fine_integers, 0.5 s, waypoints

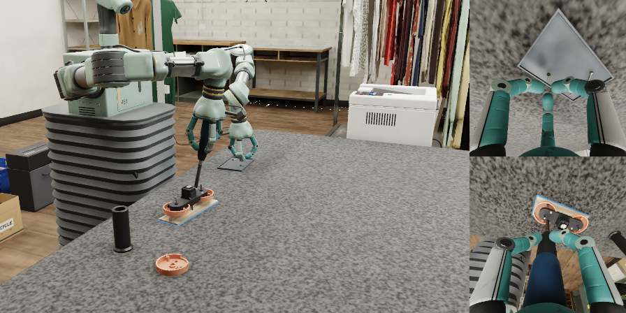R 505 -212 184, -18 -2 -98, -29 -95 7, 21, tips 0 -19 145, 16 2 145, -13 16 145. L 467 173 30, 9 9 -99, -96 28 -6, 13, tips 0 15 133, 12 -7 133, -13 -7 133. Base. Camera 1107 -1359 555, -39 87 -30, 92 40 0
50499,-21218,18374,30449,-4697,-2675,2122,0,-1886,14538,1598,215,14468,-1290,1638,14470,46739,17284,3013,-18107,24130,261,1291,0,1466,13270,1223,-735,13295,-1263,-698,13275,0,0,0

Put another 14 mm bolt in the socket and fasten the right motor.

49169,-21520,18413,30794,-4737,-1320,645,-100,619,13135,-1000,-686,12767,1132,-1135,12266,46734,17290,3012,-18110,24127,259,1303,0,1443,13255,1203,-683,13266,-1197,-719,13260,2,17,3
